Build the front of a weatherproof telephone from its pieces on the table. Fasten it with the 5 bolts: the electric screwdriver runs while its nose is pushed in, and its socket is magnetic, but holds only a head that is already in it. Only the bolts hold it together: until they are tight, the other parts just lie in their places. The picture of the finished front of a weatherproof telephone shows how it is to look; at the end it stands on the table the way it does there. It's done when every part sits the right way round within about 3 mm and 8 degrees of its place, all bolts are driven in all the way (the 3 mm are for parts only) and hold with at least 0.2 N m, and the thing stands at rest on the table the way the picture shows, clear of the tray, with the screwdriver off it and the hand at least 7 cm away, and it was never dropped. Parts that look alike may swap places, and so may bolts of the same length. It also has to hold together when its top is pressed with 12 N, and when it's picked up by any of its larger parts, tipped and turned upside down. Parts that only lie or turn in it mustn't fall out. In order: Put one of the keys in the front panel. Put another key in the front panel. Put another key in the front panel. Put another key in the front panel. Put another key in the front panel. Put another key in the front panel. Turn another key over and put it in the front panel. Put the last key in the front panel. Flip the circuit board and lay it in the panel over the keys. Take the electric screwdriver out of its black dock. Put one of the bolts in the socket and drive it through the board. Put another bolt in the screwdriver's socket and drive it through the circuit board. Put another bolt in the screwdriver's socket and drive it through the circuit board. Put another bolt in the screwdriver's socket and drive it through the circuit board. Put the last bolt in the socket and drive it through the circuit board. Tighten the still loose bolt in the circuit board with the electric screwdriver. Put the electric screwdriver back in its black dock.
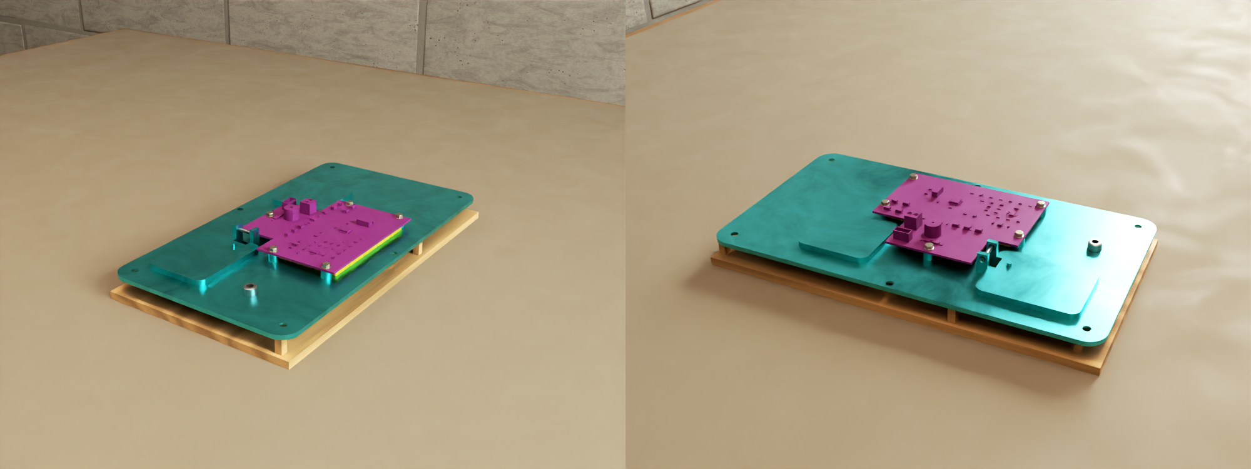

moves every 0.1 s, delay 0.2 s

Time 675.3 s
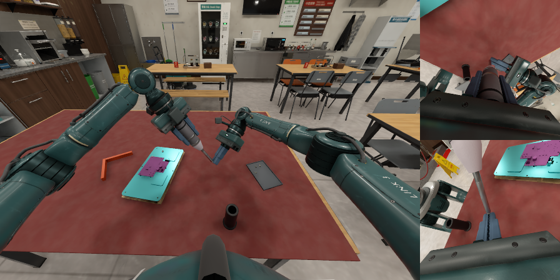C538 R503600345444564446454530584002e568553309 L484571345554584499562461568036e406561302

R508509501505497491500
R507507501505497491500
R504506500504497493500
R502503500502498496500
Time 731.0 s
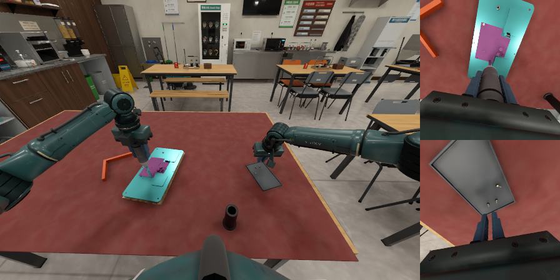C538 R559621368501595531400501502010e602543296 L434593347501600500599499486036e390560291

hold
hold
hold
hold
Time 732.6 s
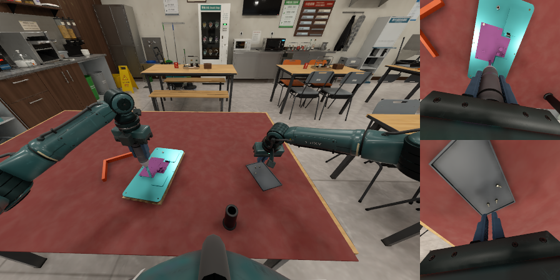C538 R559621368501595531400501502010e602543296 L434593347501600500599499486036e390560291

hold
hold
hold
hold
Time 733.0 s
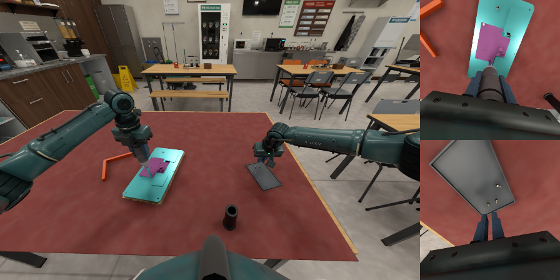C538 R559621368501595531400501502010e602543296 L434593347501600500599499486036e390560291

hold
hold
hold
hold
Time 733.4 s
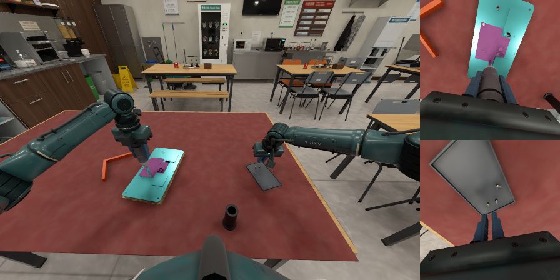C538 R559621368501595531400501502010e602543296 L434593347501600500599499486036e390560291

hold
hold
hold
hold
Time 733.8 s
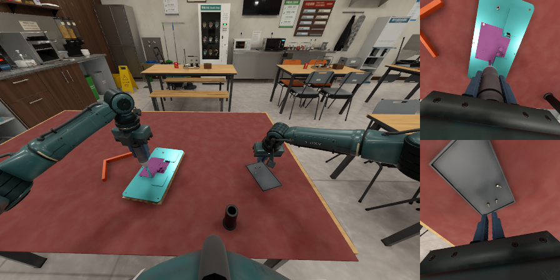C538 R559621368501595531400501502010e602543296 L434593347501600500599499486036e390560291

hold
hold
hold
hold
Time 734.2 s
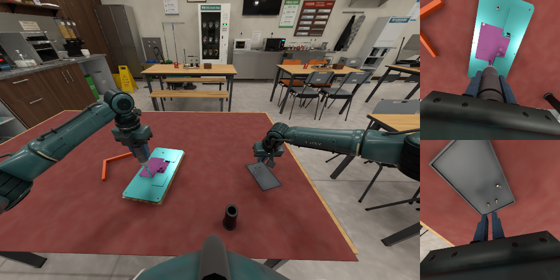C538 R559621368501595531400501502010e602543296 L434593347501600500599499486036e390560291

hold
hold
hold
hold
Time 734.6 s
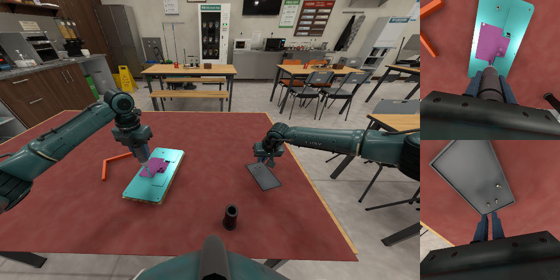C538 R559621368501595531400501502010e602543296 L434593347501600500599499486036e390560291

hold
hold
hold
hold
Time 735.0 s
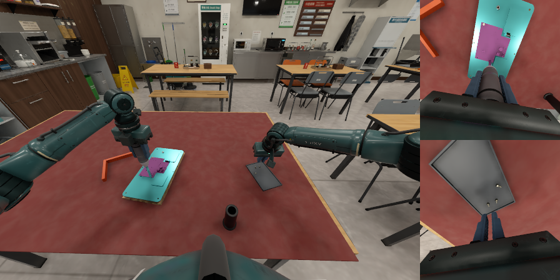C538 R559621368501595531400501502010e602543296 L434593347501600500599499486036e390560291

hold
hold
hold
hold
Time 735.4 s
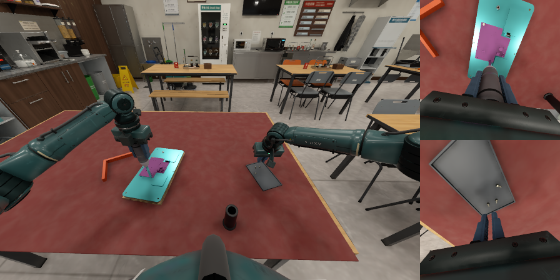C538 R559621368501595531400501502010e602543296 L434593347501600500599499486036e390560291

hold
hold
hold
hold
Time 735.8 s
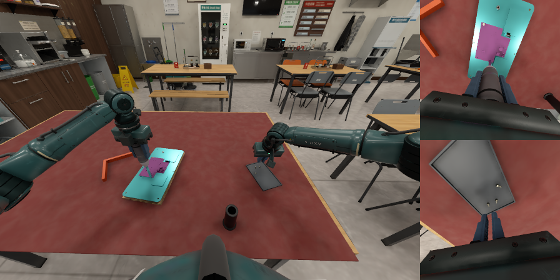C538 R559621368501595531400501502010e602543296 L434593347501600500599499486036e390560291

hold
hold
hold
hold
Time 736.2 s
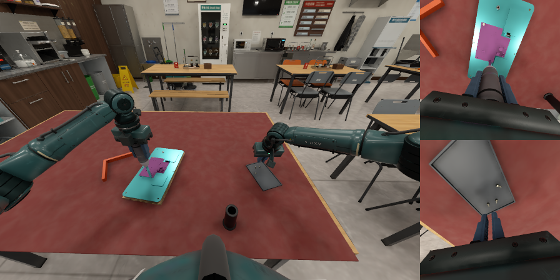C538 R559621368501595531400501502010e602543296 L434593347501600500599499486036e390560291

hold
hold
hold
hold
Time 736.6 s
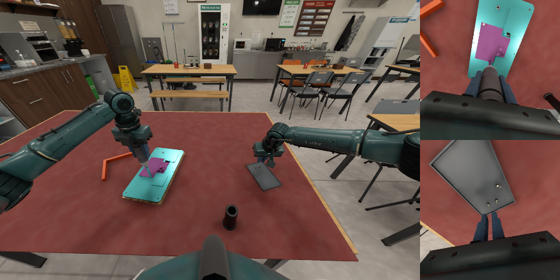C538 R559621368501595531400501502010e602543296 L434593347501600500599499486036e390560291

hold
hold
hold
hold
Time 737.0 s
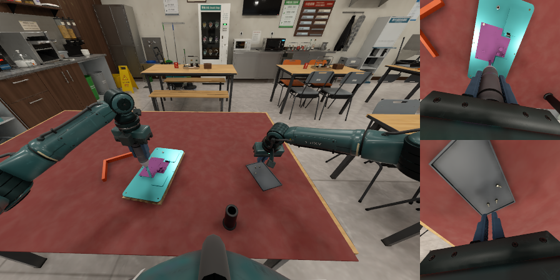C538 R559621368501595531400501502010e602543296 L434593347501600500599499486036e390560291

hold
hold
hold
hold
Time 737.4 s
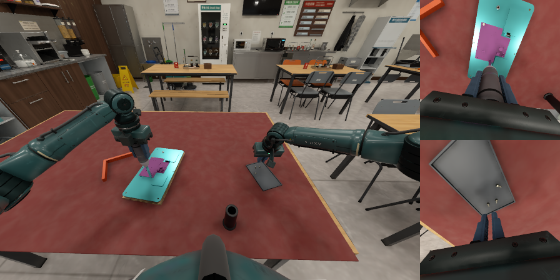C538 R559621368501595531400501502010e602543296 L434593347501600500599499486036e390560291

hold
hold
hold
hold
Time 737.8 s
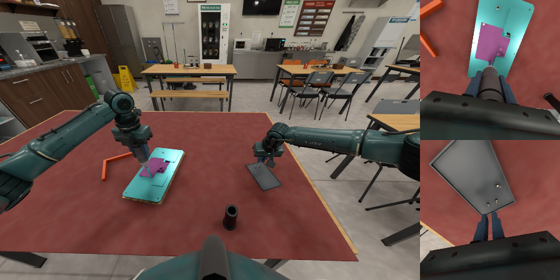C538 R559621368501595531400501502010e602543296 L434593347501600500599499486036e390560291

hold
hold
R500502501
R499504500
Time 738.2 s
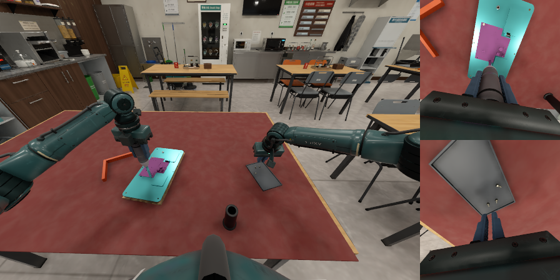C538 R559621368501595531400501502010e602543296 L434593347501600500599499486036e390560291

R499508500
R499511500
R500512501
R500512501
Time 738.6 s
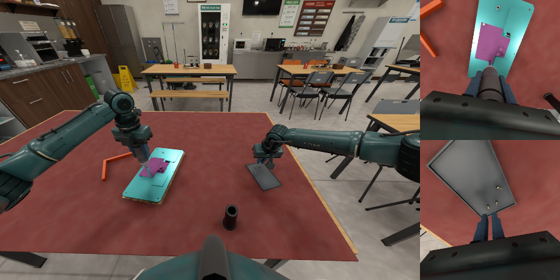C538 R559623368501595531400501502010e602544296 L434593347501600500599499486036e390560291

R500510501
R500507501
R500504500
R500502500
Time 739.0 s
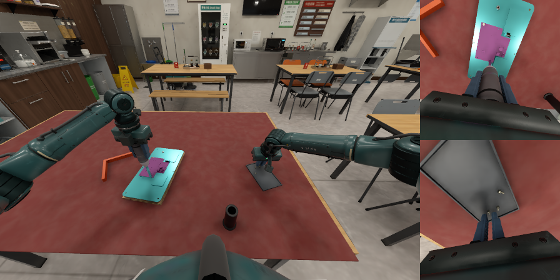C538 R559628368501595531400501502010e600547297 L434593347501600500599499486036e390560291

hold
R499501501500500500490
hold
hold
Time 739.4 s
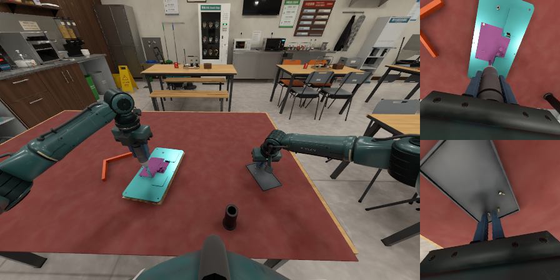C538 R559628368501595531400501502010e600547297 L434593347501600500599499486036e390560291

hold
hold
hold
hold
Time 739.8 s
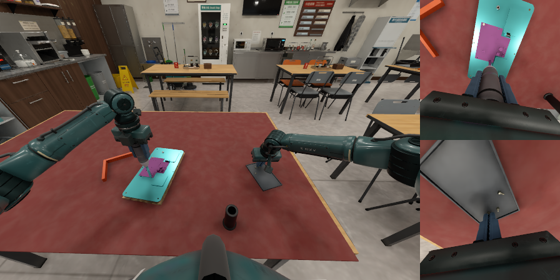C538 R559629368501595532400501501002e600547297 L434593347501600500599499486036e390560291

hold
hold
hold
hold
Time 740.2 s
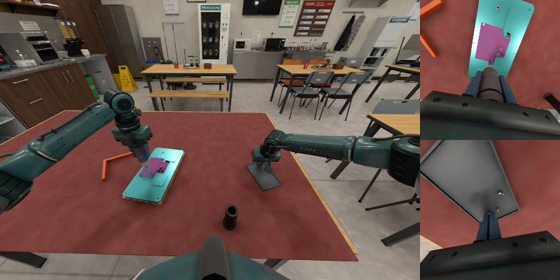C538 R559629368501595532400501501002e600547297 L434593347501600500599499486036e390560291

hold
hold
hold
hold
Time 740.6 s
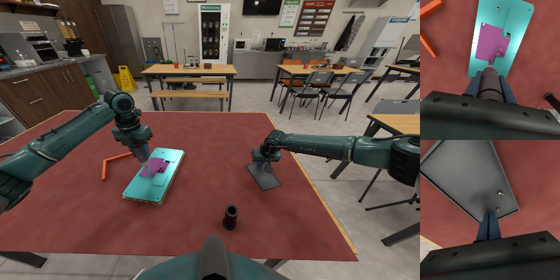C538 R559629368501595532400501501002e600547297 L434593347501600500599499486036e390560291

hold
hold
hold
hold
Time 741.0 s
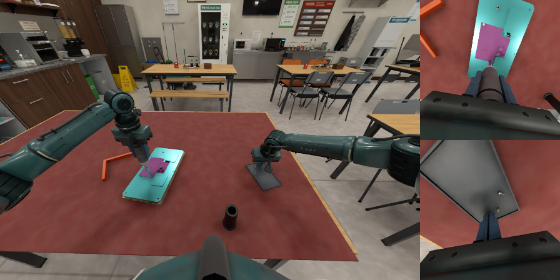C538 R559629368501595532400501501002e600547297 L434593347501600500599499486036e390560291

hold
hold
hold
hold
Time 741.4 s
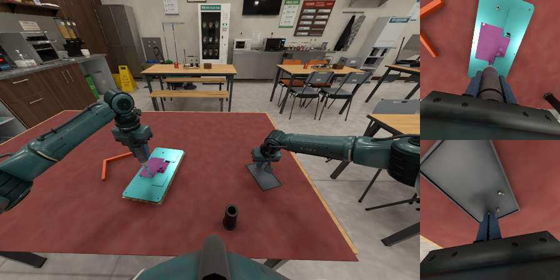C538 R559629368501595532400501502002e600547297 L434593347501600500599499486036e390560291

hold
hold
hold
hold
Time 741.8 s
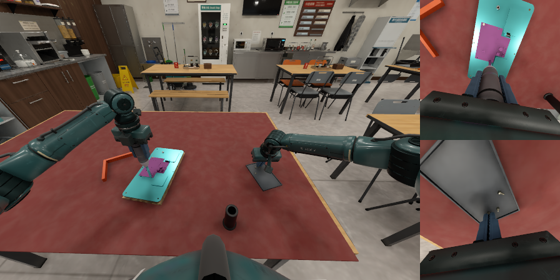C538 R559629368501595532400501502002e600547297 L434593347501600500599499486036e390560291

hold
hold
hold
hold
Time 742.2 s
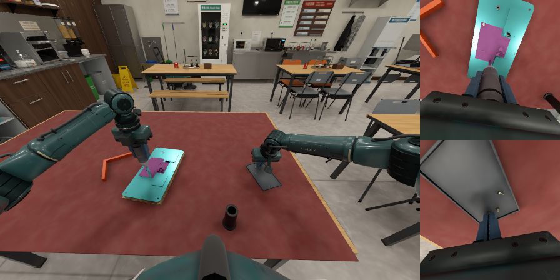C538 R559629368501595532400501501002e600547297 L434593347501600500599499486036e390560291

hold
hold
hold
hold
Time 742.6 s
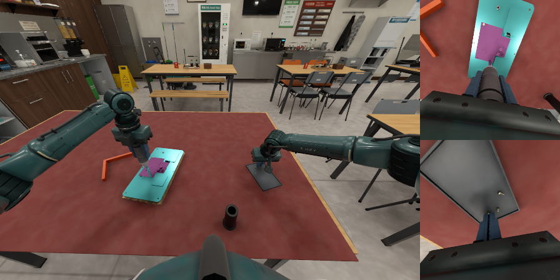C538 R559629368501595532400501501002e600547297 L434593347501600500599499486036e390560291

hold
hold
hold
hold
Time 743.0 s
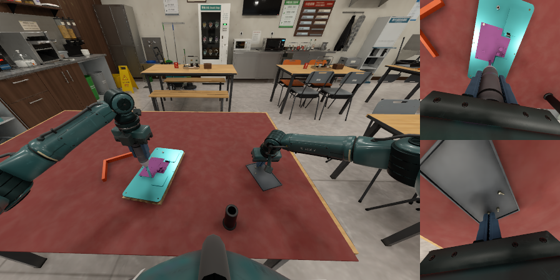C538 R559629368501595532400501501002e600547297 L434593347501600500599499486036e390560291

hold
hold
hold
hold
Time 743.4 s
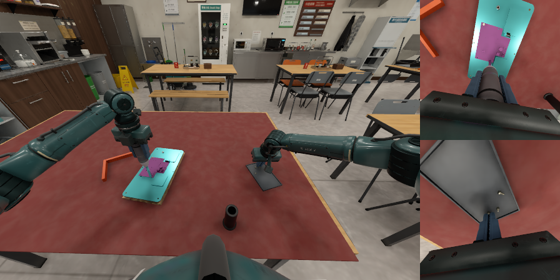C538 R559629368501595532400501501002e600547297 L434593347501600500599499486036e390560291

R500500500
R500499500 L499506500
R500496500 L499504500e497497499
R499493500 L499501500
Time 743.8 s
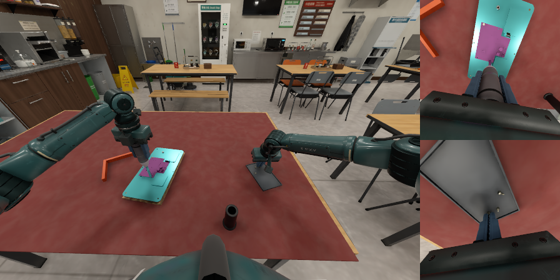C538 R559628368501595532400501501002e600547297 L434593347501600500599499486036e390560291

R497490500499502501500 L500497500e497493500
R494485498496504502500 L501494500
R490482496494507503500 L502490499e498490501
R484479493491511505500 L508485498502500498500e497486501
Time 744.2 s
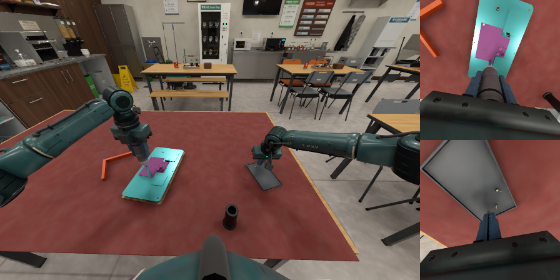C538 R558623368501596529400499505002e601544296 L434591347501600499599499486036e389557291

R480477490488514507500 L514485497503500496500e496486500
R473478488485516509500 L522487496503500494500e497488500
R468481486483518510500 L529487493504500492500
R465486484482520511500 L536487492505500490500
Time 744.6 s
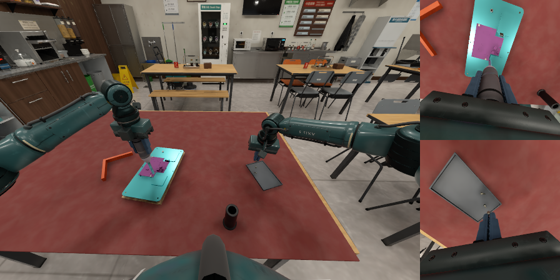C538 R551614364496599516403493522002e598541298 L439586346505600502599496486036e388552291

R464491483482520511500 L540488491506500488500
R462496484483519510500 L542487490506500488500
R460499485483519510500 L543486489506500488500
R460500484483520510500 L543486490507500488500
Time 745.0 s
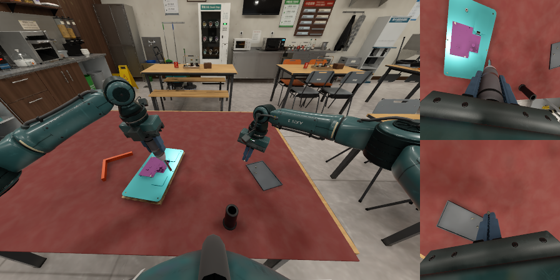C538 R535609358481598492416488553002e591542302 L455581342521597511597481485036e389552292

R461499484483519510500 L542486492507500488500
R463499484485517510500 L540487492506500489500
R468499486487515508500e495507501 L535489493505500491500
R474497489490511506500 L528493495504500493500
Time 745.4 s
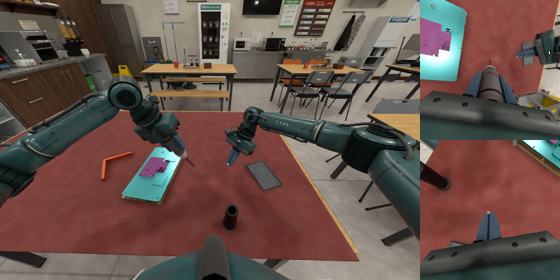C538 R515609350459588475440495580002e584548305 L476574338539590521592464482036e394556295

R481495492493508505500 L521496497503501494500
R489496495496505503500 L513499498
R494496498 L507501499501500498500
L503501500
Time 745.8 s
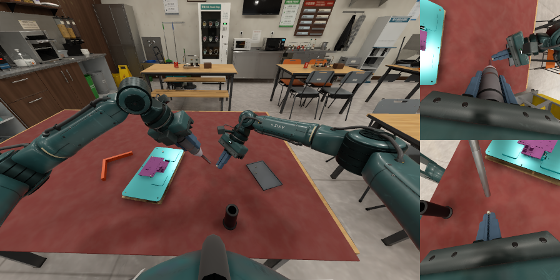C538 R506607346450581471451501587002e582549305 L486572336546585524588458480036e398557298

R499499500
hold
hold
hold
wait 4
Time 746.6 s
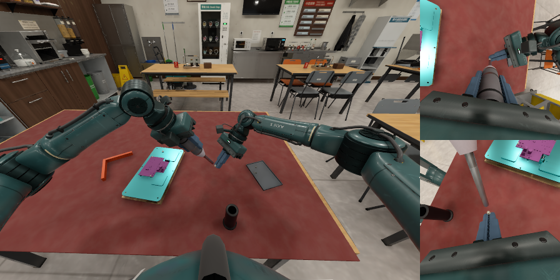C538 R506606346449581471451501587002e582549306 L487573336547585525588457480036e398558298

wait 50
R499498499
R498496499
R497494499
R497493499
R497493499
R497494499
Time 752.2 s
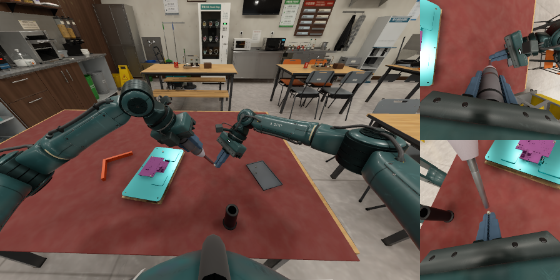C538 R505604346449581471451501587002e582548306 L487573336547585525588457480036e398558298

R498495499
R499497499501500498500
R499498499502500496500
R499499499503500495500
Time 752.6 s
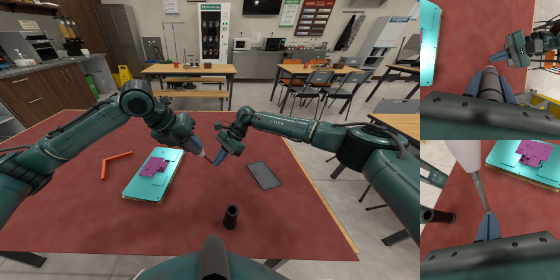C538 R504602345449581471451501587002e582547306 L487573336547585525588457480036e398558298

R500498500504500493500
R500498500504500493500 L500499500501502501500
R500498500504499494500 L499499500505509503500
R501498500503499496500 L500500500510517505500
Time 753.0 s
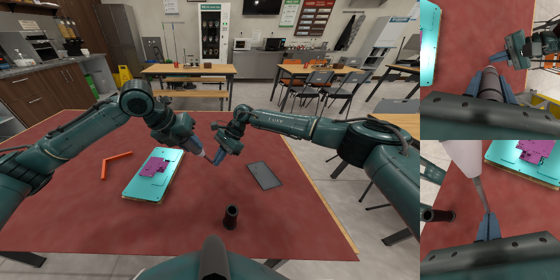C538 R504601345456587475452501588002e581544306 L487573336547584525588457480036e398558298

R500498500501500498500 L500500499515527508500
L500500500518534511500
L500500500520537512500
R500499500 L500500500521538512500
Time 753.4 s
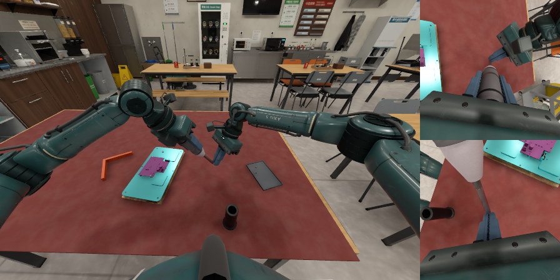C538 R504601345463590479451500587002e580541307 L487573336547584525579472445036e397557298

L499500499521538511500
L499500500518534510500
L500499500514526508500
L500498500509517506500
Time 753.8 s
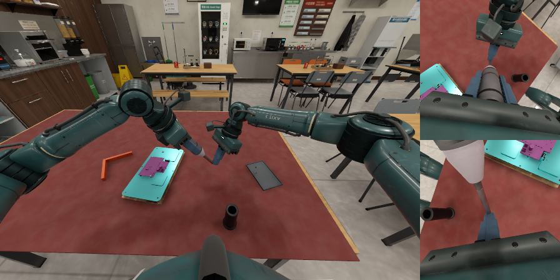C538 R503601345463590479451500587000e580541307 L487573336547584525542503409036e396556297

L500499500504508503500
hold
hold
hold
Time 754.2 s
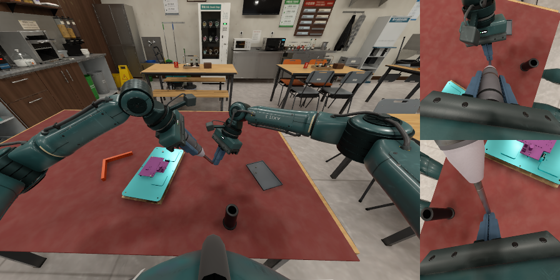C538 R503601345463590479451500587001e580541307 L487573337547585525515520403036e396555297

hold
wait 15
R500501499500500500514
hold
R500500500
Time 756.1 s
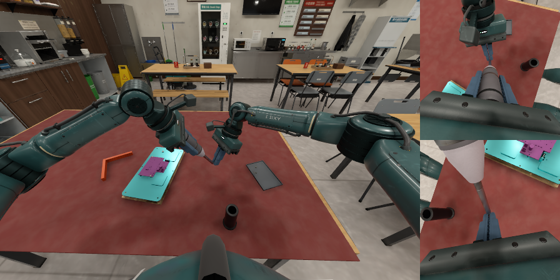C538 R503601345462590479451500587003e580541307 L487573337547585525515520403036e396555297

hold
hold
hold
hold
hold
